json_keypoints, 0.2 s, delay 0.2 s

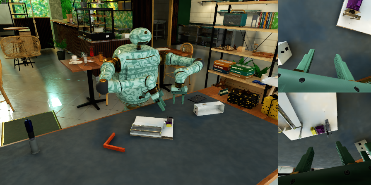R 494 -45 901, 34 38 -86, -74 67 0, 55. L 461 118 882, 0 0 -100, -65 -76 0, 51. Base. Camera 1416 -800 1505, -79 48 -39, 52 85 0
{"right": {"points": [452.9, -90.6, 1003.7, 522.2, -70.1, 900.8, 466.2, -19.9, 900.5]}, "left": {"points": [460.5, 117.2, 1002.1, 437.6, 90.8, 882.0, 483.6, 144.4, 882.3]}, "base": [0.0, 0.0, 0.000]}

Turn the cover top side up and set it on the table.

{"right": {"points": [453.1, -90.3, 1003.8, 522.4, -70.0, 900.8, 466.3, -19.8, 900.5]}, "left": {"points": [460.5, 117.4, 1002.1, 437.6, 90.9, 882.0, 483.6, 144.4, 882.2]}, "base": [0.8, 109.2, -0.002]}
